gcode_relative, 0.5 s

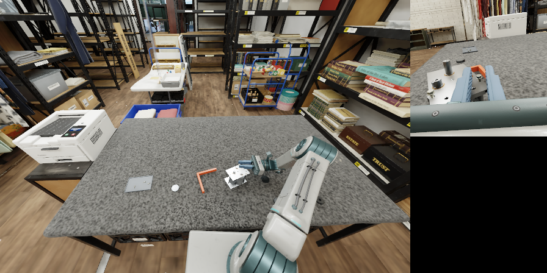R 518 -43 107, -1 100 5, 100 1 -3, 19. Base. Camera 8 153 765, 75 2 -66, 3 -100 0

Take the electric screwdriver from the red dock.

G91 G1 X-0.6 Y-24.1 Z53.4 A-4.4 B-0.1 C0.8 S59.3
